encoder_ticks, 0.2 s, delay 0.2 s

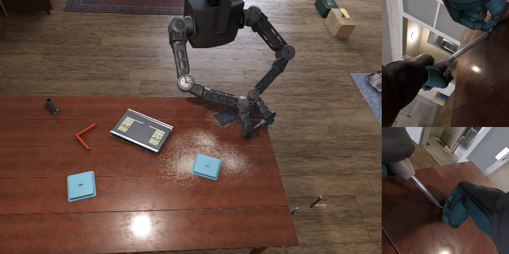R joints 54 12 -78 74 21 -64 66, 603 27 -5, 1 1 -100, 100 7 1, 0, tips 17 41 106, 20 50 107, 6 45 63, -10 43 56. L joints 54 39 -96 96 -22 -73 81, 606 194 23, 54 42 -73, -84 21 -50, 0, tips 36 -63 103, 20 -35 70, 6 -33 70, -9 -31 65. Torso joints 403. Base. Camera 1385 -774 1419, -53 28 -80, 36 93 8
2658,2182,1158,2886,2288,1316,2802,0,17,41,106,20,50,107,6,45,63,-10,43,56,2666,2487,959,3141,1801,1218,2968,0,36,-63,103,20,-35,70,6,-33,70,-9,-31,65,403,0,0,2048

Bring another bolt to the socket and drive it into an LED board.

2656,2180,1156,2883,2287,1317,2802,0,21,62,91,24,32,93,6,45,62,-10,43,57,2666,2479,959,3137,1803,1213,2959,0,35,-64,102,21,-43,55,5,-47,60,-11,-43,52,402,0,0,2048
